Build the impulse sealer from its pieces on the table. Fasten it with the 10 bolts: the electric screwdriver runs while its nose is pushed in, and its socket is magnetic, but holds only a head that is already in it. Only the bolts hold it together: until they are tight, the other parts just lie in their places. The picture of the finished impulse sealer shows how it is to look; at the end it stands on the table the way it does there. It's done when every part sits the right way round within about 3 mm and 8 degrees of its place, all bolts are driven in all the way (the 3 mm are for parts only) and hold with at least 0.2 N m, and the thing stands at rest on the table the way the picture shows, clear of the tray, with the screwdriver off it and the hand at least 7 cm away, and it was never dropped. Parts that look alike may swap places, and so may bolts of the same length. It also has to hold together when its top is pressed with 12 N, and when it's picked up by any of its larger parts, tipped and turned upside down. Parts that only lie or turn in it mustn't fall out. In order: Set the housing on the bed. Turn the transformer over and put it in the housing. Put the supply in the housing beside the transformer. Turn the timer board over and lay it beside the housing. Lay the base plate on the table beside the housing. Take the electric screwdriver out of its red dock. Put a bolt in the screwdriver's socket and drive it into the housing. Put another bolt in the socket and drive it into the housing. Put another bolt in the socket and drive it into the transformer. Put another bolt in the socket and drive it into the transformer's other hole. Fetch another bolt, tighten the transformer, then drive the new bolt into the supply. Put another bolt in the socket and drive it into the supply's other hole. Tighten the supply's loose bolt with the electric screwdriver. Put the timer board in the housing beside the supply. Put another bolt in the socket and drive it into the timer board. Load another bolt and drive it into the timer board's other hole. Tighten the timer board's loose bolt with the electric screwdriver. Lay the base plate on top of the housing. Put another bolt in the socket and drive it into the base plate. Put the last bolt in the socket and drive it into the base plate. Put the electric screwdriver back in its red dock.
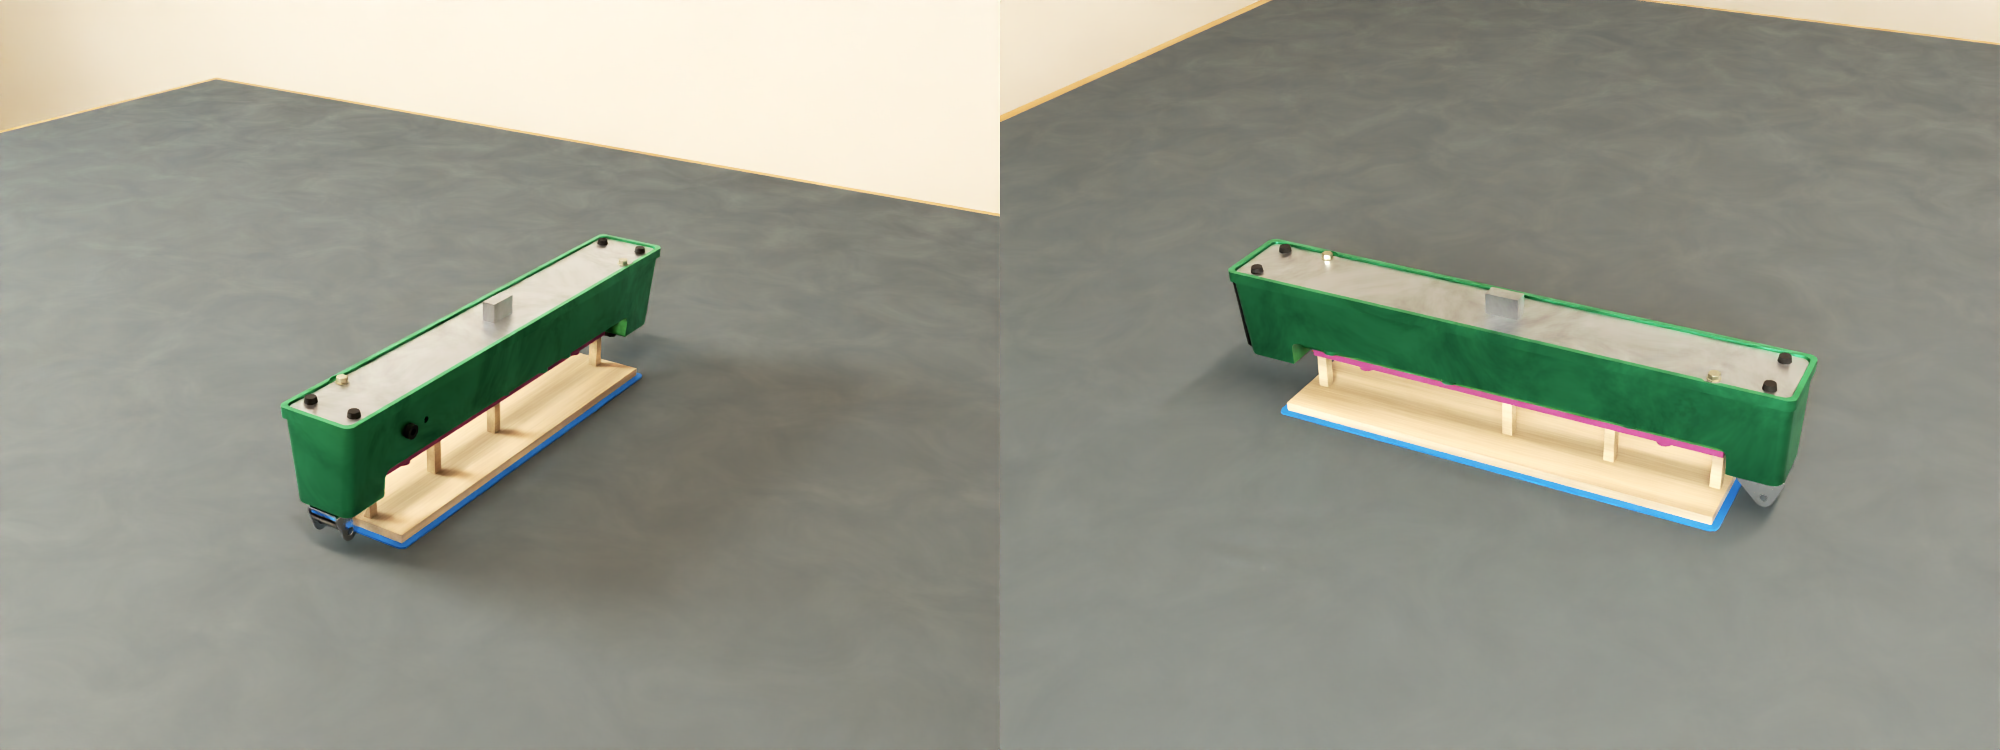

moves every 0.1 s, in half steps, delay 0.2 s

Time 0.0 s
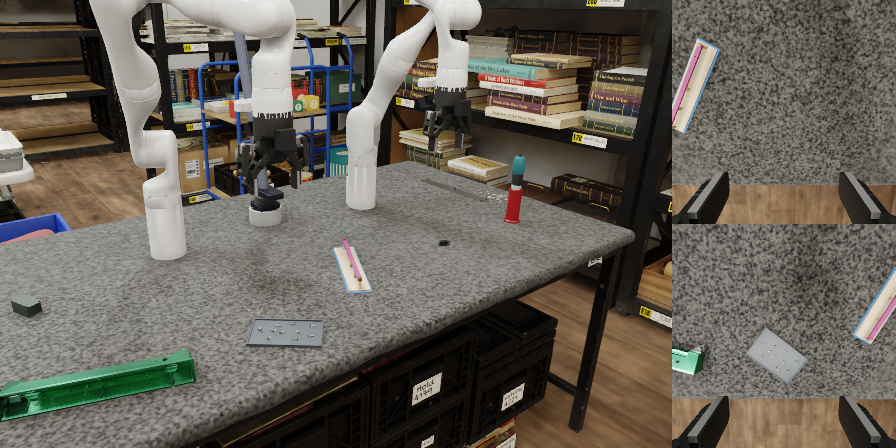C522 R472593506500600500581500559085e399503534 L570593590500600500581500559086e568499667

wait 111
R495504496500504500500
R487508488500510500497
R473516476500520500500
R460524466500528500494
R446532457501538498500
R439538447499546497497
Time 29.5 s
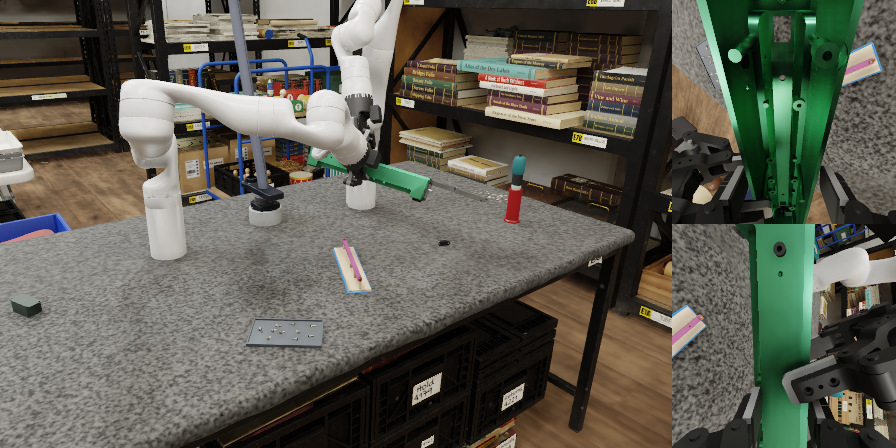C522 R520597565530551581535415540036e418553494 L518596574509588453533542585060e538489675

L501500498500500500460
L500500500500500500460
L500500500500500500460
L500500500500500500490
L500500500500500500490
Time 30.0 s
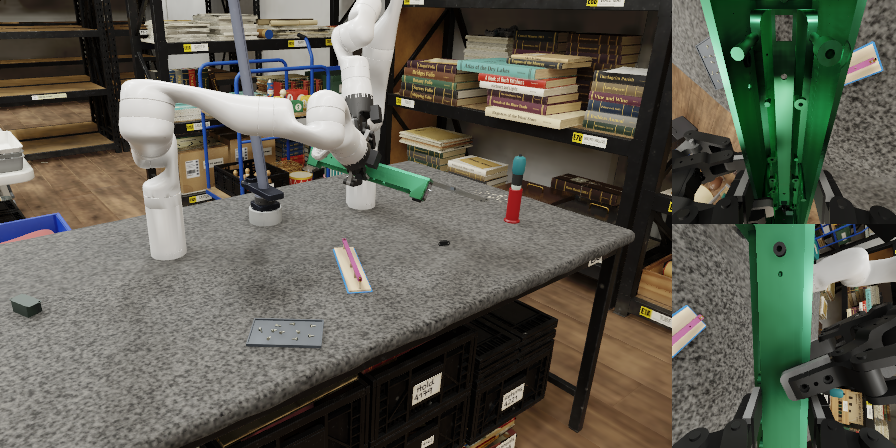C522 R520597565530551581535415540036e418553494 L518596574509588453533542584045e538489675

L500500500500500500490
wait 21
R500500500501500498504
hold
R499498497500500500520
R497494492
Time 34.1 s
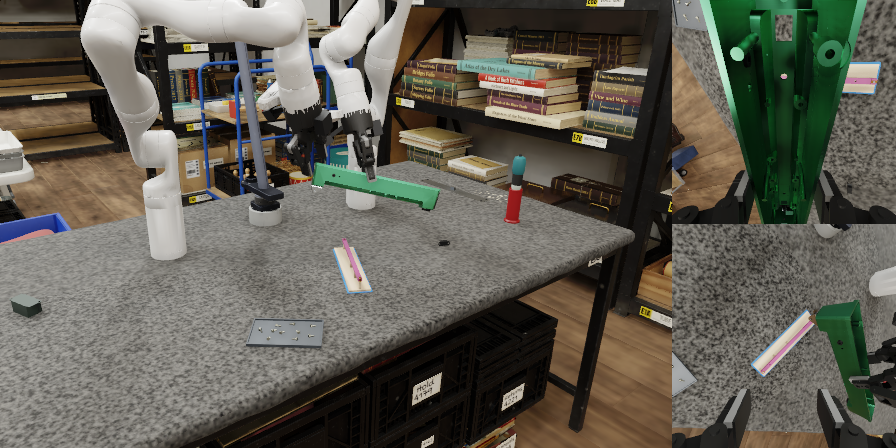C522 R489585533515591539549459577056e400519513 L522606571524593474485530594045e541494652

L510522496509462504500
R500500500 L510524496510462502500
L509524493510464502500
L509526493510464502500
L511524494510464502500
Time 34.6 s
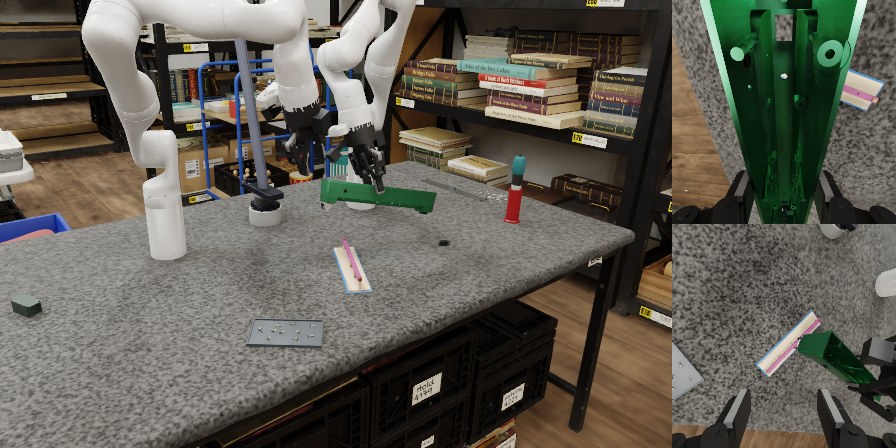C522 R489585533514591538549460578056e400518514 L525612570528596492453521586045e540500638

L509524495510464502500
L509522495510464502500
L510522496510464502500
L511522494507464503500
L511524494509464504500
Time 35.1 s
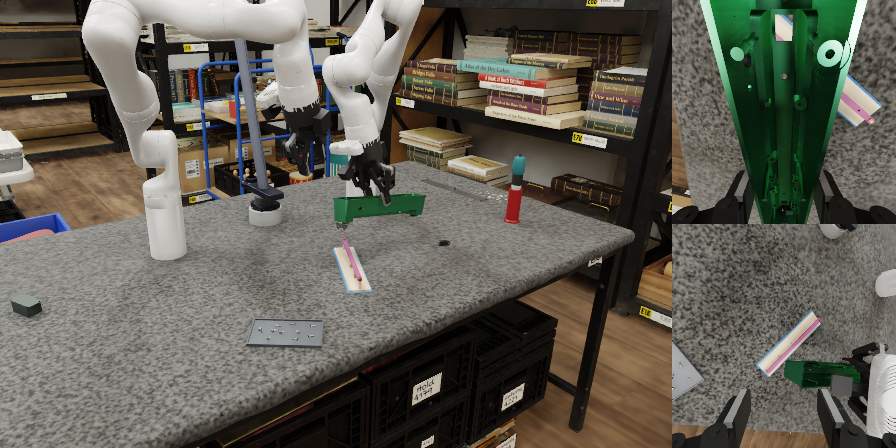C522 R489585533514591538549460578056e400518514 L527619569525596510426512566045e540508625

L509524495510464502500
L509524495510464502500
L509524495510464502500e517538464
L511522494510462502500
L511522494510462502500
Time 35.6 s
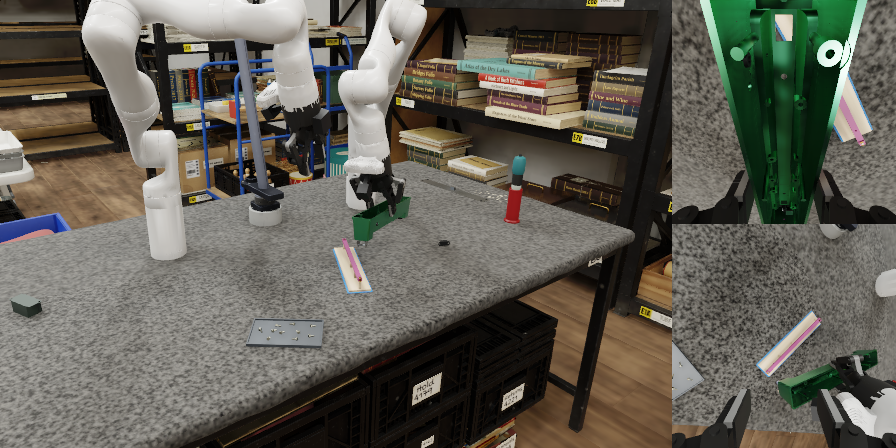C522 R489585533514591538549460578056e400518514 L530625567516595526408506538045e542517615

L509522493509464504500
L509524493511464505500
L509522493510464502500
L507520494508468501500
L506516496506474502500
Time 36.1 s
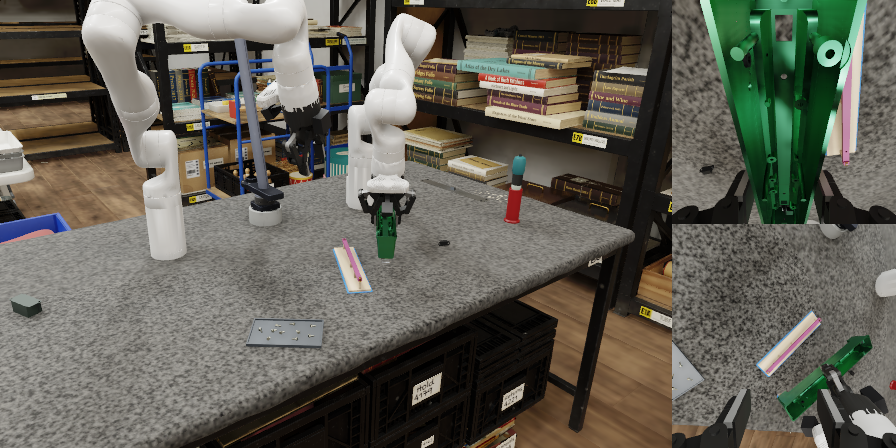C522 R489585533514591538549460578056e400518514 L532632565502592538400501504045e547527607

L505510498506482502500
L503506499504490502500
hold
hold
hold
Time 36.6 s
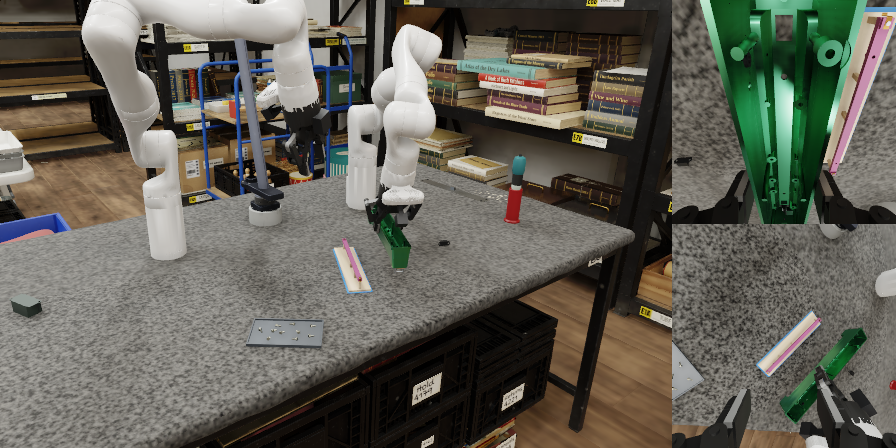C522 R489585533514591538549460578056e400518514 L533635565494590542401500486045e550533603

hold
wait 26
L494500498
L488500497
L471502497
L459502494
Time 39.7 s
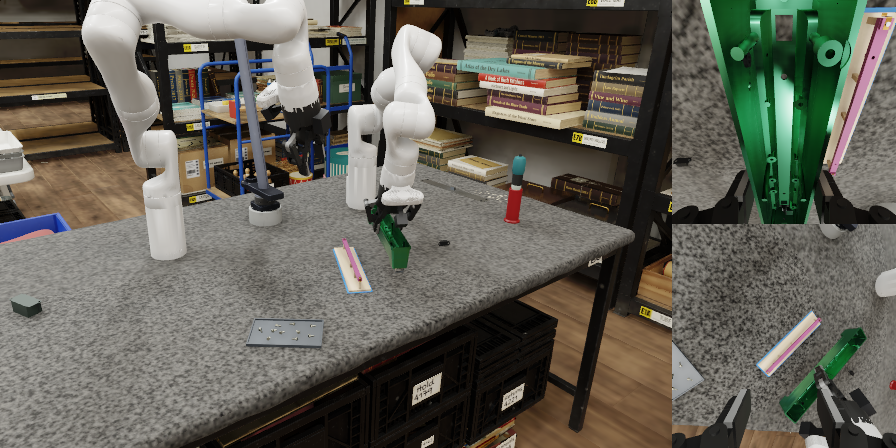C522 R489585533514591538549460578056e400518514 L533635564494591542401500486045e550533603

L443504492
L437506490
L435508491
L441510491
L457522493
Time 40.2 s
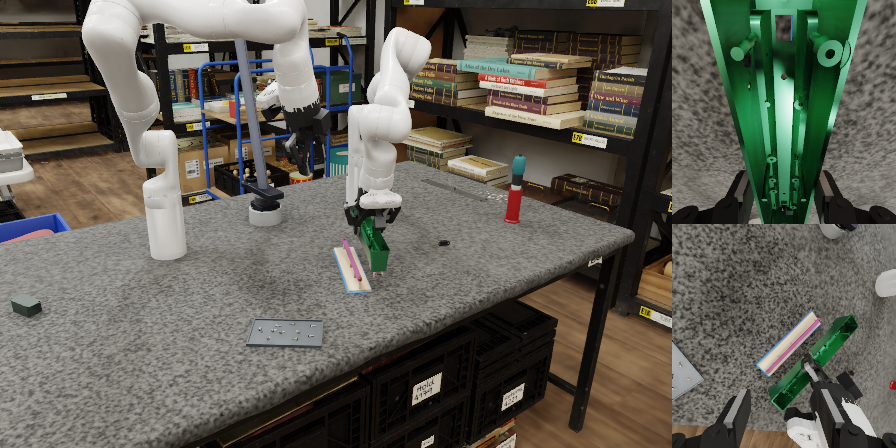C522 R489585533514591538549460578056e400518514 L519637563494590542401500486045e543534600

L479534498
L496534500
L500526500
L501516498
L500512500
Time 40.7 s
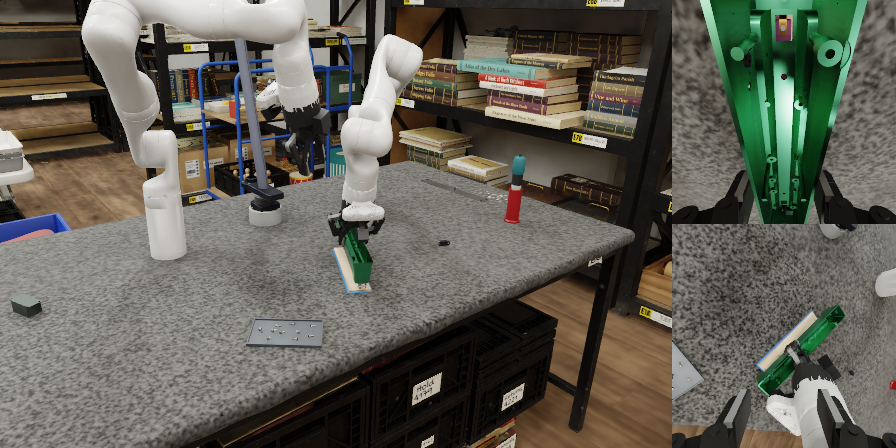C522 R489585533514591538549460578056e400518514 L512644562494590542401500486045e538538596

L500508500
hold
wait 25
L498504499
L496504500
L495502502
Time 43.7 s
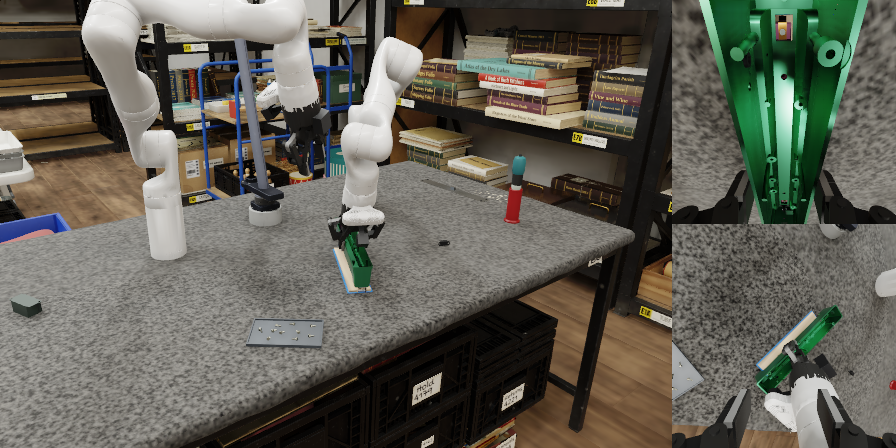C522 R489585533514591538549460578056e400518514 L512646562494590542401500486045e538540596

L493502501
L493502501
L492500499
L492500499
L490500498
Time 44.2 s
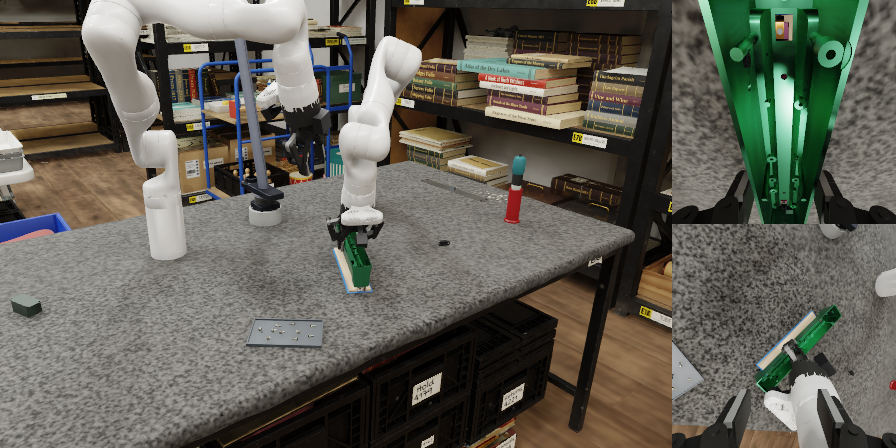C522 R489585533514591538549460578056e400518514 L512646562495591542401501486045e538539596

hold
L493500497
L494502498
L497502497
L499502497
L500502500
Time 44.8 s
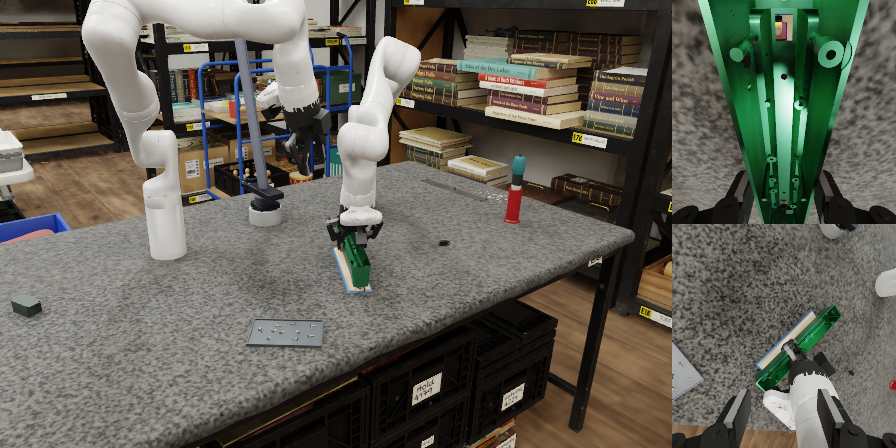C522 R489585533514591538549460578056e400518514 L511646562495591542401501487045e537539596

hold
L498502504
L497502503
L494502504
L493504501
hold
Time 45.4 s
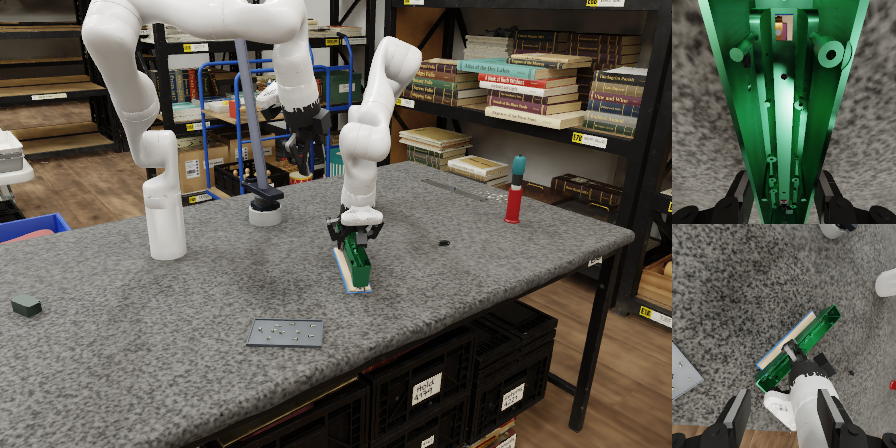C522 R489585533514591538549460578056e400518514 L511646562494591542401500487045e538539596

L494506500
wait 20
L494504500
L494500500
L496494500
L497492501
L499494502
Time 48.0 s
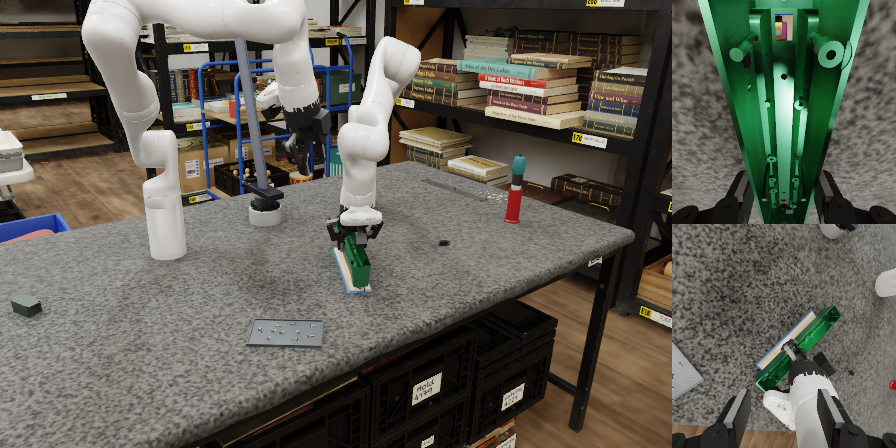C522 R489585533514591538549460578056e400518514 L511646562495591542401501487045e537539596

L499498502
L499502502
L498502499
L496502500
L494502500
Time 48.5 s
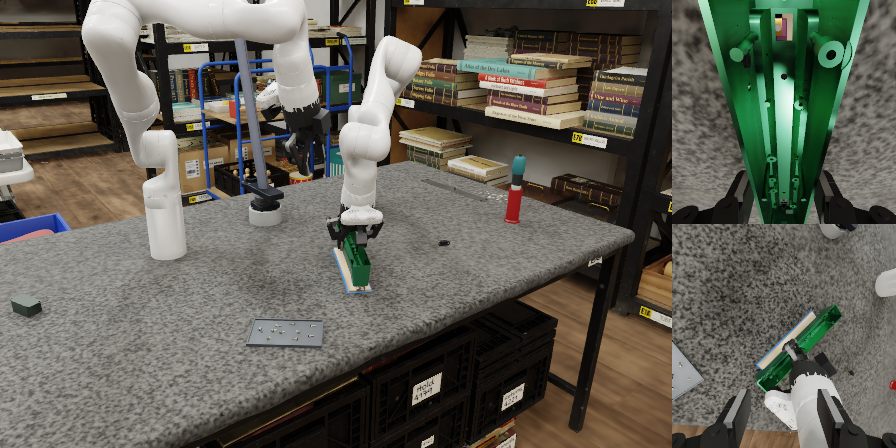C522 R489585533514591538549460578056e400518514 L511646562494591542401500487045e538539596

L492502499
hold
L490502498
hold
L494502498
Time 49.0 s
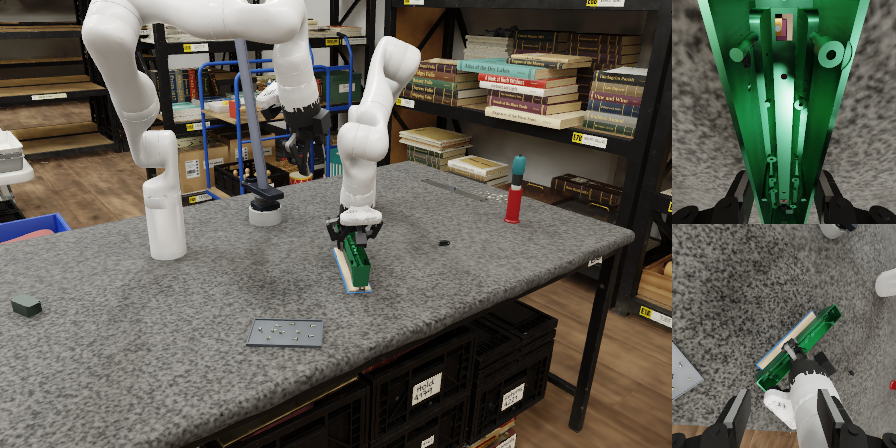C522 R489585533514591538549460578056e400518514 L511646562495591542401501487045e537539596

L497502497
L499502497
L501502498
L502502501
L501502503
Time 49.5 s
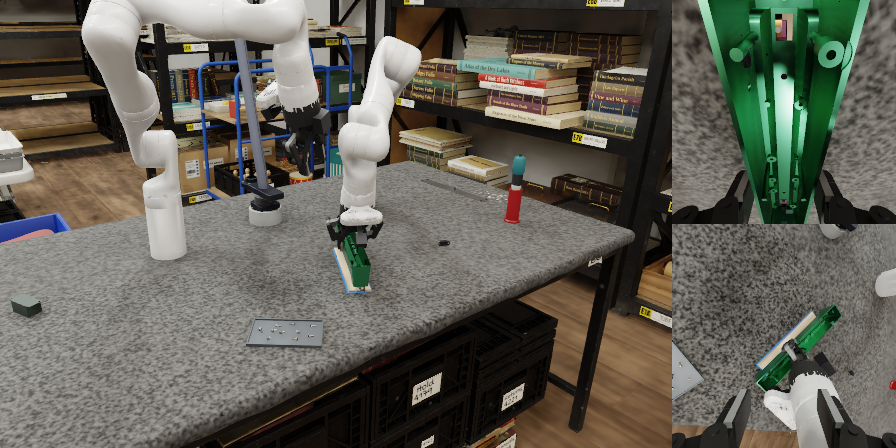C522 R489585533514591538549460578056e400518514 L511646562495591542401500487045e537539596

L498504504
L497504503e505506498
L493504501
hold
L494506500
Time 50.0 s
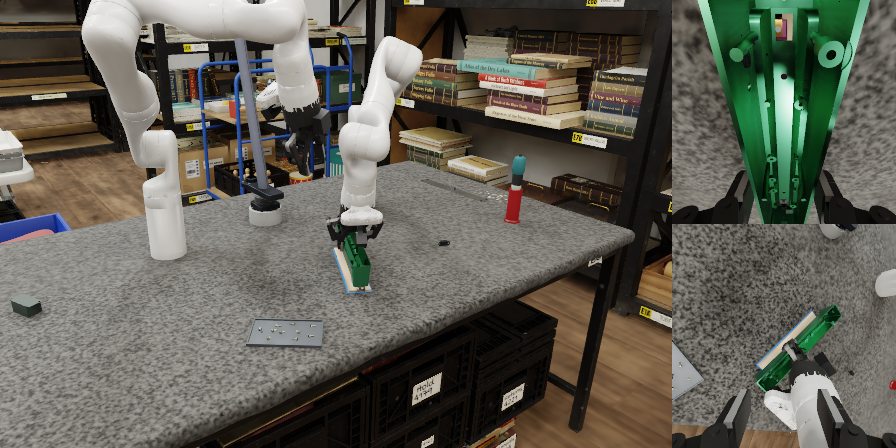C522 R489585533514591538549460578056e400518514 L511646562495591542401500487045e538539596

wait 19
L494504500
L496498500
L497494501
L499492502
L501494503
L501500503
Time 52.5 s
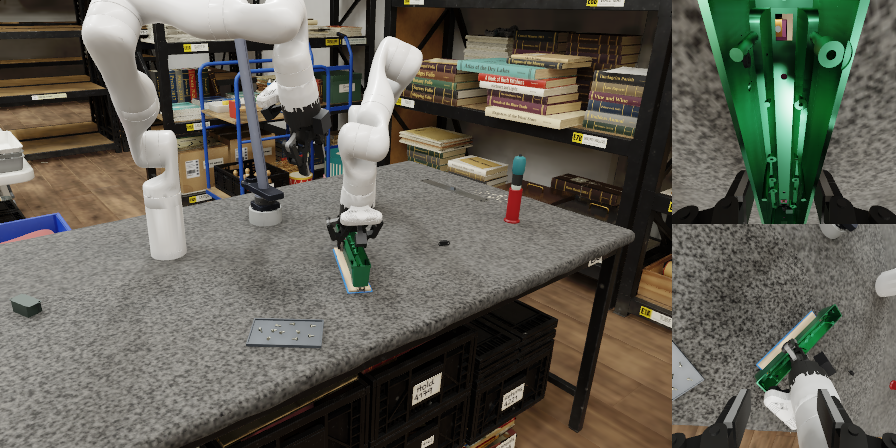C522 R489585533514591538549460578056e400518514 L511646562495591542401500487045e538540596

L499506502
L497508501
L495504502
L493502501
L491502501
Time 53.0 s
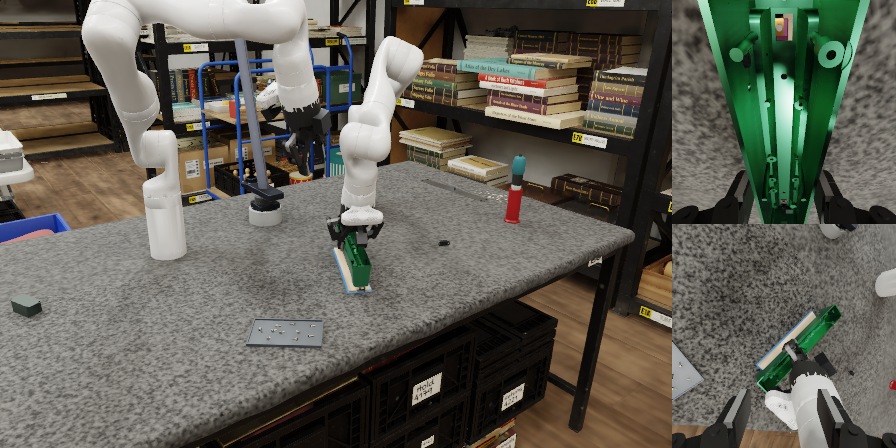C522 R489585533514591538549460578056e400518514 L511646562494591542401500486045e538539596

L489502500
hold
L491502501
L494504500
L497504501
